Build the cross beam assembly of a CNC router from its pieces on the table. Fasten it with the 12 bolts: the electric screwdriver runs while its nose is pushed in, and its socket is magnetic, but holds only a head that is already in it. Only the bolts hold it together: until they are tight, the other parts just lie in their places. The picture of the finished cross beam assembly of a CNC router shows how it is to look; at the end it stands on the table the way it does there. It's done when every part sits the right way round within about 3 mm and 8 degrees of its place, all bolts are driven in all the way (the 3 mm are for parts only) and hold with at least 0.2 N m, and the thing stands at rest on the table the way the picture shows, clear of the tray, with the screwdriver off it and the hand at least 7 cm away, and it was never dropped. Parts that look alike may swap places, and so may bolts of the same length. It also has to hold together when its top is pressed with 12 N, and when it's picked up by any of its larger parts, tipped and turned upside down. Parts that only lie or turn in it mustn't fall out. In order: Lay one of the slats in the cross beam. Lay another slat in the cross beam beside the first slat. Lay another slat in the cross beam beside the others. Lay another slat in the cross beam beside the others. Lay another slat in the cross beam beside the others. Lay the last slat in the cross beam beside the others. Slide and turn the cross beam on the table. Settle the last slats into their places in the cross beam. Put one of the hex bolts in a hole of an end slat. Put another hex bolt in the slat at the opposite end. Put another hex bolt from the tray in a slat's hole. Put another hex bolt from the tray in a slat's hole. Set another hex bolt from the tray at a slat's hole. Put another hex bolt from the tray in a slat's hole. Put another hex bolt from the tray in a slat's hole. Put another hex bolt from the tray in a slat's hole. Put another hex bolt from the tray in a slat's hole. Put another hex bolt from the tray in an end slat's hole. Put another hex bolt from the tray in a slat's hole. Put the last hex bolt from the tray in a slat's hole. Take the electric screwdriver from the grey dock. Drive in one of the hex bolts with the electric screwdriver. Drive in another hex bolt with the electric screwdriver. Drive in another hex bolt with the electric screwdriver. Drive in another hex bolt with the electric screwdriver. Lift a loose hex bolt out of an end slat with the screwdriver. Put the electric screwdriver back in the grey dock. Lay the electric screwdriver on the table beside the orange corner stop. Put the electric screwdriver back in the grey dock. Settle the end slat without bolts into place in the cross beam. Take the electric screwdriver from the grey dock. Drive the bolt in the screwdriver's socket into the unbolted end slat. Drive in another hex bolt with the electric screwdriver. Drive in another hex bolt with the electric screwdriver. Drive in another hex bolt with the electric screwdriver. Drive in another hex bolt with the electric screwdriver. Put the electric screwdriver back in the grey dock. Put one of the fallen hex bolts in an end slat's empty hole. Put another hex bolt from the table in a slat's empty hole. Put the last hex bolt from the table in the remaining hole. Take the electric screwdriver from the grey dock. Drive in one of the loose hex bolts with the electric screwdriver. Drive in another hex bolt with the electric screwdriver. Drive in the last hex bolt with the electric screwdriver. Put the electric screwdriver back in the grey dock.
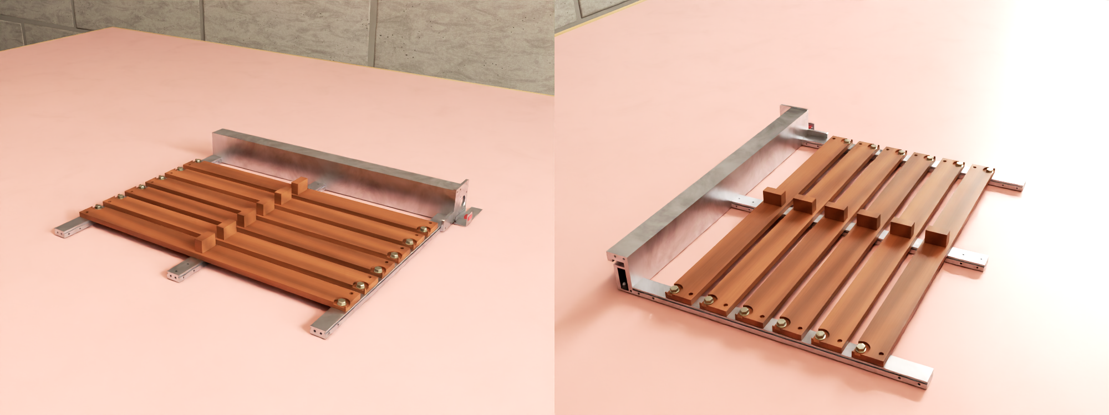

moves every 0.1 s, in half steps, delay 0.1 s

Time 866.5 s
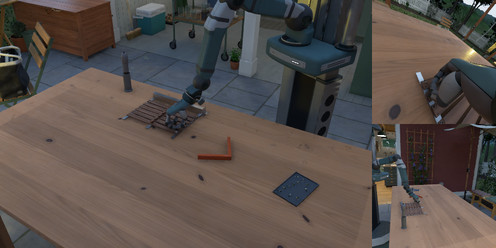C534 R487712563499597475400498495000t517539607i519551608m506544570e544579591

R496506497
R497506495
R501504493500498500500
R501500493
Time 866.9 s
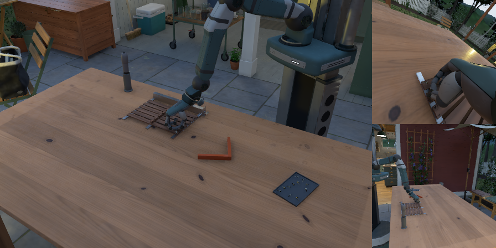C534 R487713562499597475400498495000t517539607i519551608m506544570e544581591

R501500493500498500500
R501498493
R502498492
R502498492500498500500
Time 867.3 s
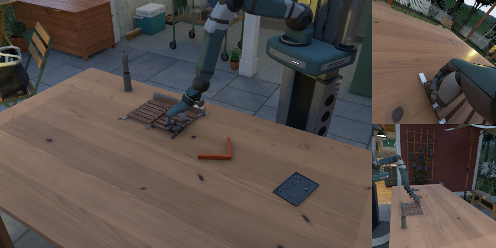C534 R487713561500597476400498494000t517539607i519551608m506544570e544581590

R501498493m500500499
R501498493
R502494495t500502499
R502488499
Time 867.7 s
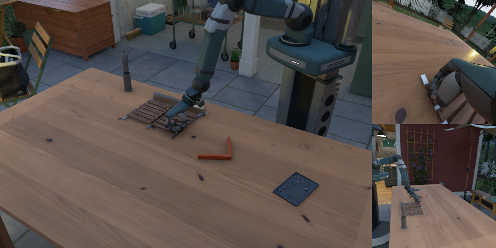C534 R487713559500597475400498493000t517540606i519550608m506544569e545581589

R498484508
R493482520500504500500t501502499
R494486522
R495494512500502500500
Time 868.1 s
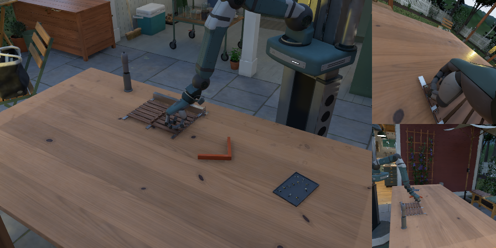C534 R487709561499597475400498494000t517540606i519550608m506544569e545578590

hold
hold
hold
hold
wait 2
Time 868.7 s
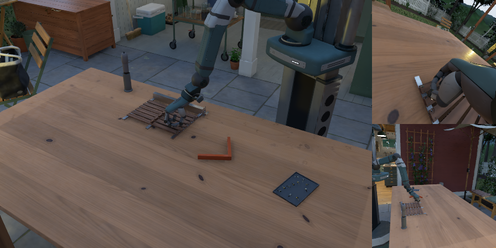C534 R486709562499597476400498495000t517540606i519550608m506544569e545577591

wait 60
R500486500t500501499i500501499m500500501
R502466499t500497500i499505500m500500503
R508452485500496500500t500493501i499509500m500500505
R517446464502490499500t500493501i499510501
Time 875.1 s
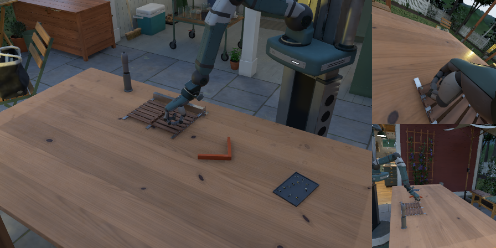C534 R486705562499597475400498495000t517540606i519552607m506544570e546574592

R527458440502486499500t500495500
R535480422500482500500
R542496414500480500500
R548498413502478499500
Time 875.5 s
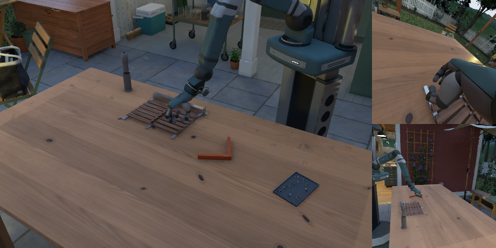C534 R491697550501597476401498485005t517533606i518561608m506544574e552567587

R554500414503478501500
R557502417501478502500
R561504419500478500500
R564502420502478499500
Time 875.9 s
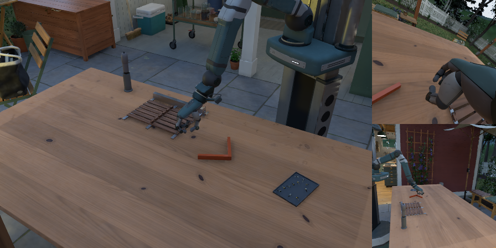C534 R502697533505598479405498469005t517533606i518562608m506544574e557567577

R567500423502478499500
R572498427500478500500
R574498431501478502500
R577500431501478502500
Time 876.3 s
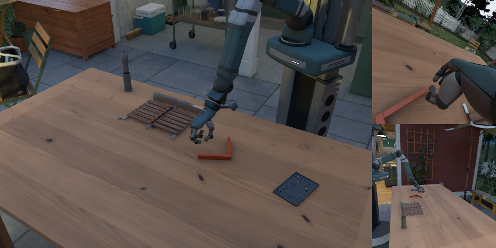C534 R517697516508598481411498454005t517533606i518562608m506544574e564567568

R580502434500478500500
R585502434500478500500
R586500436500478500500
R586500440500478500500
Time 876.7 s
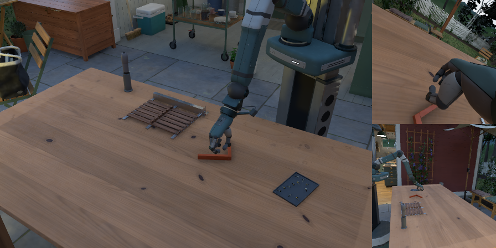C534 R534698503510598483421498439005t517533606i518562608m506544574e573567560

R587500446502478499500
R590500452502478499500
R592500455500480500500
R593502457500480500500
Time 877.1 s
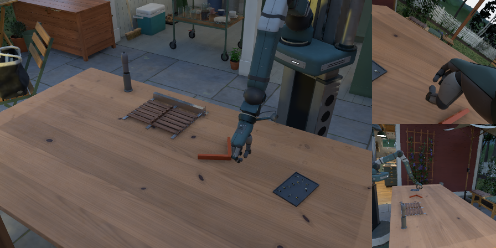C534 R552698491512598487432498427005t517533606i518562608m506544574e582567554

R594502459500478500500
R595502462500480500500
R592506469500482500500
R582512474500484500500
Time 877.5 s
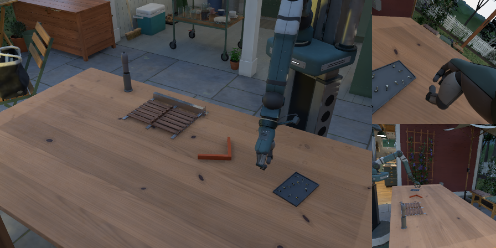C534 R574698482513598489445498416005t517533606i518562608m506544574e594568548

R562524480500488500500
R539540488499494498500
R521542493499496498500
R508536498500498500500
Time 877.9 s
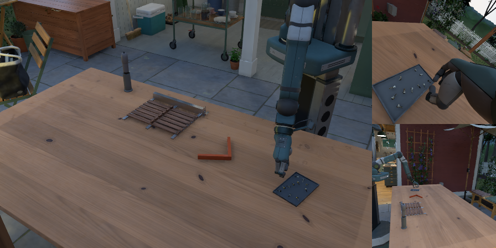C534 R585703478514598490452498413005t517533606i518562608m506544574e598572545

R500522500
hold
hold
R501500502
